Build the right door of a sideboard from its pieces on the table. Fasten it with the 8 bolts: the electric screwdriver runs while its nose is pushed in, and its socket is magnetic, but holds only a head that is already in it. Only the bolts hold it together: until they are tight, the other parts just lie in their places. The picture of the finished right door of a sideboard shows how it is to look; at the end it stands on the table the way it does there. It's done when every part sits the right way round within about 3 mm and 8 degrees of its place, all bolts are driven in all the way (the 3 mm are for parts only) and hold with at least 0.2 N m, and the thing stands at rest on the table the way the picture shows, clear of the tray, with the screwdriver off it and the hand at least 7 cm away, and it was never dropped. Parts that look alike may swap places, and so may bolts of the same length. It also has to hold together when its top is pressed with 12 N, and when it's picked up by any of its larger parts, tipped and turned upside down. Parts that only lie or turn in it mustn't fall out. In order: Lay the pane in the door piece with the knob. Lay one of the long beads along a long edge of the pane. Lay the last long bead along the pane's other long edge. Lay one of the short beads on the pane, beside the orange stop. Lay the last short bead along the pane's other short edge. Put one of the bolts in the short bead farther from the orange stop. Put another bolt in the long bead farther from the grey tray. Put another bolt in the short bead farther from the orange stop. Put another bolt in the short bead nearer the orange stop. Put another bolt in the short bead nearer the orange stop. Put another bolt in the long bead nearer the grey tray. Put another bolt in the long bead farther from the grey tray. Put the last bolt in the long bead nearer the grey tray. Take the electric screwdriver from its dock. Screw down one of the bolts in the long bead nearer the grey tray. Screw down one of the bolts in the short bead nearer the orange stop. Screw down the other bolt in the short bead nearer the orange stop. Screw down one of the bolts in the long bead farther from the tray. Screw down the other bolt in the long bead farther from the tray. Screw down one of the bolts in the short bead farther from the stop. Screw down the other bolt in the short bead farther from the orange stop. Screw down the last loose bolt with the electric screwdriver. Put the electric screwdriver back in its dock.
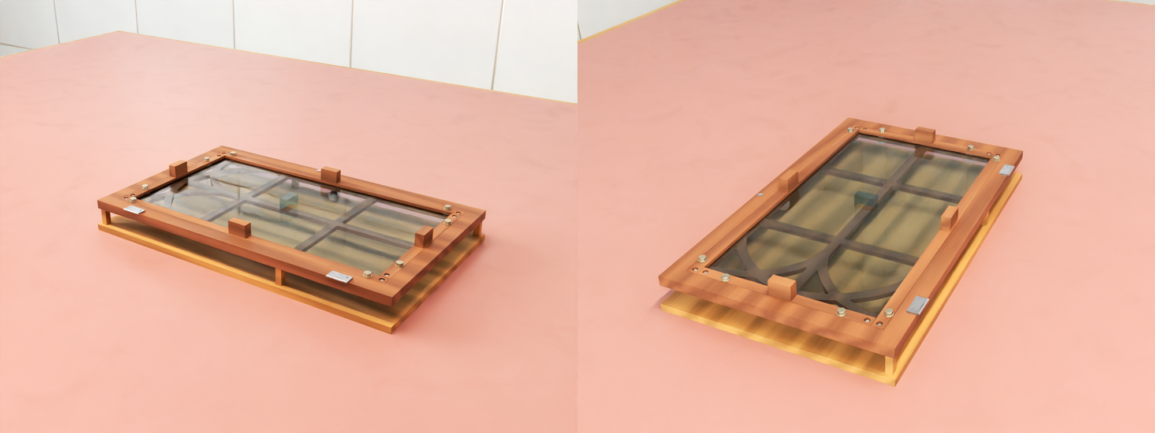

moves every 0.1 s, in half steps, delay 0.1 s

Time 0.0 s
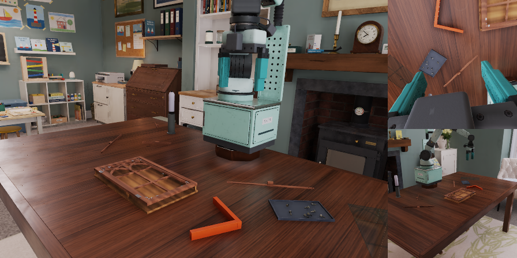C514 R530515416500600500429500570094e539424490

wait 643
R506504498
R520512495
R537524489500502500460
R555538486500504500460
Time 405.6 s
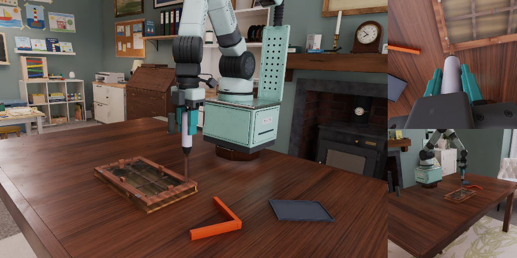C514 R497551441502600504429498570031e510431492

R479510453531500486500
R476512452533500484500
R479516453531500486500
R481516457529500486500
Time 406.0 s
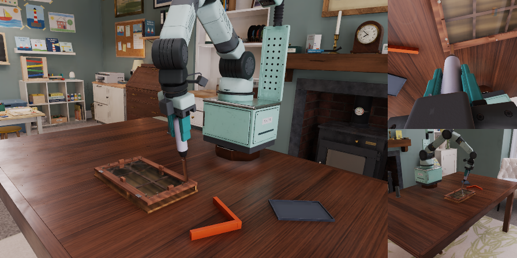C514 R493553432513595529428489568031e503446480

R488506471518500493500
R497486492500502500500
R505470510484502507500
R508464522475502510500
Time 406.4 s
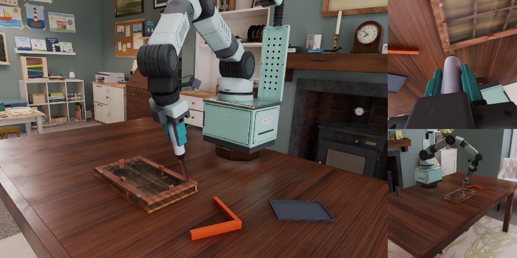C514 R491552428517591537428486568031e501458472

R510468525471500512500
R508474526469500514500
R510482523469500514500
R510488523469500516500
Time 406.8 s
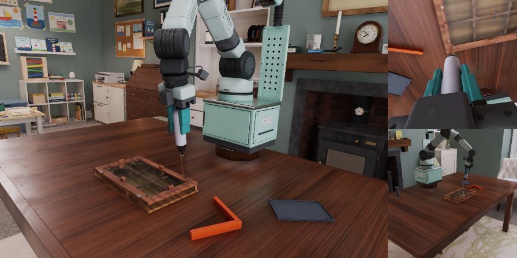C514 R493547432509598519429493570031e505441484

R505494516475498514500
R498496500486498507500
R495498492494500502500
R498500494
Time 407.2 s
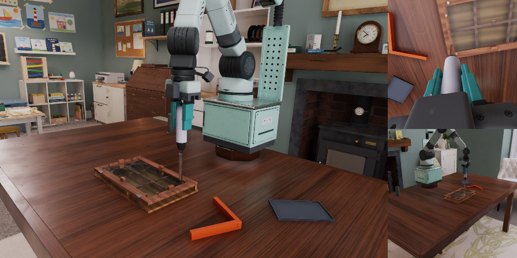C514 R494546435500600501429499570031e510432492

hold
hold
hold
hold
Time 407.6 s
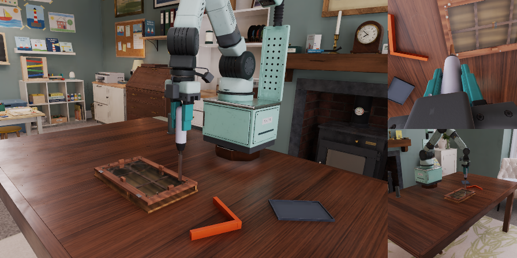C514 R493546434500600500429500570031e510432492

hold
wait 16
R500498502
R502502504
R506504506
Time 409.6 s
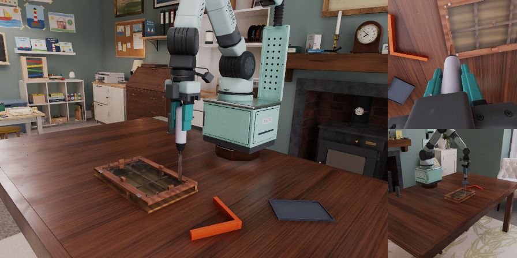C514 R493546434500600500429500570031e510432492

R507506508
R506504506
R506506506
R506506504
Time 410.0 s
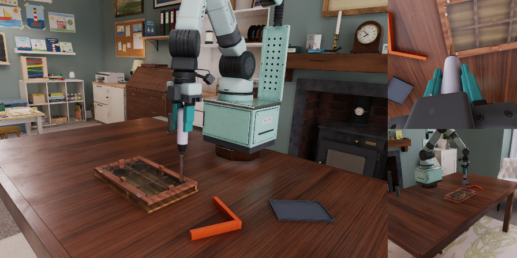C514 R494548436500600500429500570031e510432492

hold
R502502500
R500504500
R500506502
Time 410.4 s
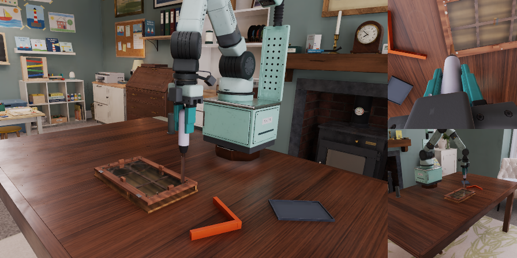C514 R495549436500600500429500570031e510432492

R500506502
hold
R500504500
hold
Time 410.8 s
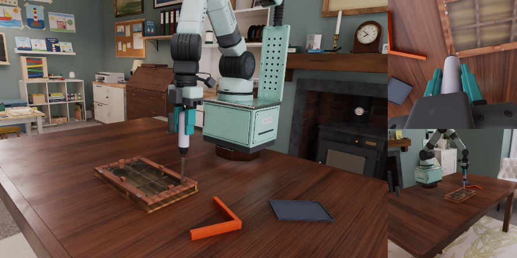C514 R495550436500600499429500570031e510432491

hold
R500506502
hold
R500506502
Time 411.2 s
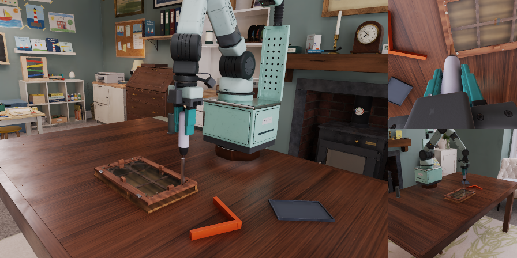C514 R495550436500600500429500570031e510432491

R500506500
hold
R500506500
R500508502
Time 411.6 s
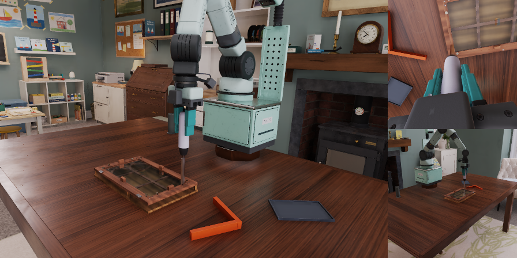C514 R495550436500600500429500570031e510433491

hold
hold
hold
hold
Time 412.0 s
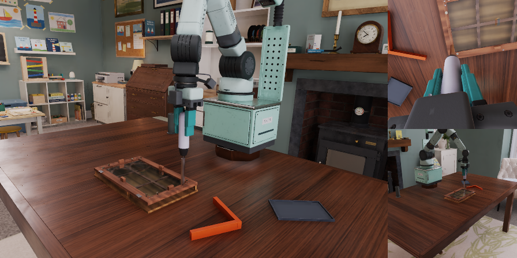C514 R495551436500600500429500570031e510433491

hold
hold
R500508502
hold
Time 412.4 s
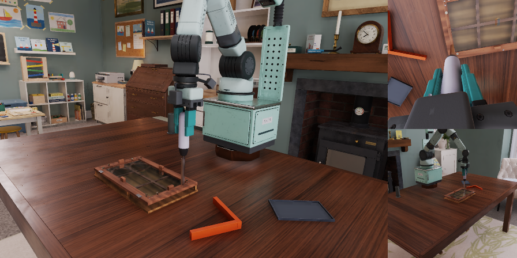C514 R495551436500600500429500570031e510433491

hold
hold
hold
hold
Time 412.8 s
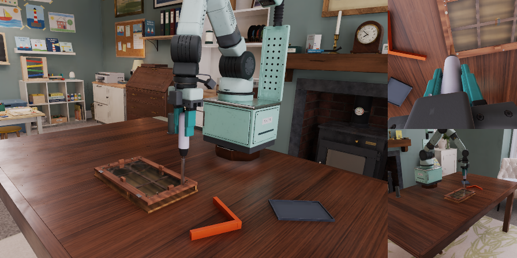C514 R495551436499600499429500570031e510433491

hold
hold
hold
R500508502
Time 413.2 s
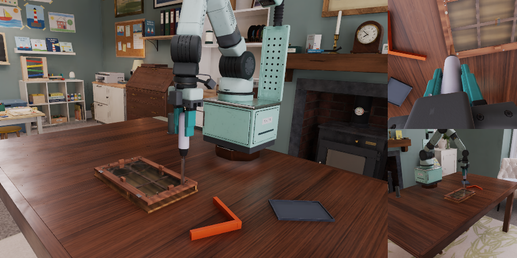C514 R495551436499600499429500570031e510433491

hold
hold
hold
hold
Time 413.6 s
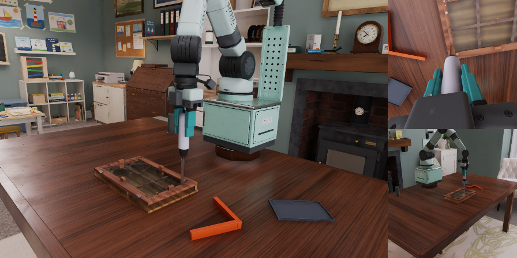C514 R495551436499600499429500570031e509433491

R500508500
hold
hold
hold
